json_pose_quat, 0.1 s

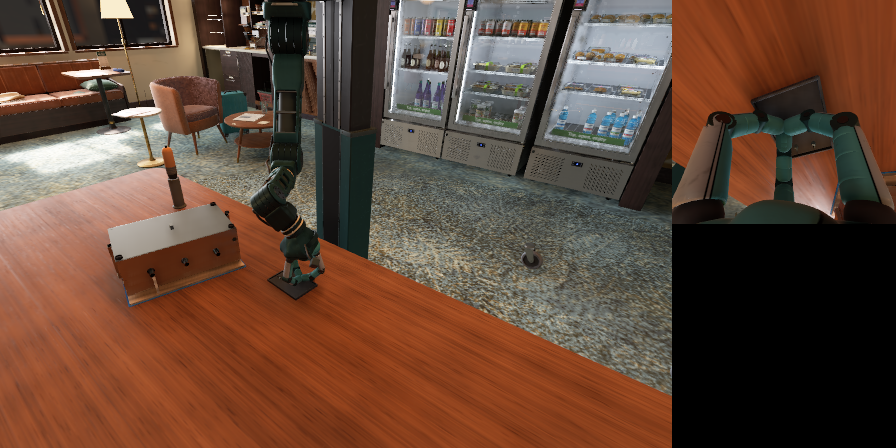R 271 365 13, 1 -3 -100, 79 -61 2, 0, tips 0 -8 135, 7 4 135, -6 4 135. Base. Camera 618 1034 616, -49 -71 -50, -83 56 1
{"arm": {"position": [0.271, 0.365, 0.013], "rotation": [0.014, 0.897, 0.442, -0.002], "gripper": 0.000, "thumb": [0.000, -0.008, 0.135], "index": [0.007, 0.004, 0.135], "middle": [-0.006, 0.004, 0.135]}, "base": [0.000, 0.000, 0.000]}

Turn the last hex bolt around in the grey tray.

{"arm": {"position": [0.269, 0.365, 0.012], "rotation": [0.001, 0.924, 0.383, -0.001], "thumb": [0.000, -0.002, 0.130], "index": [0.000, -0.001, 0.130], "middle": [0.001, 0.000, 0.130]}}
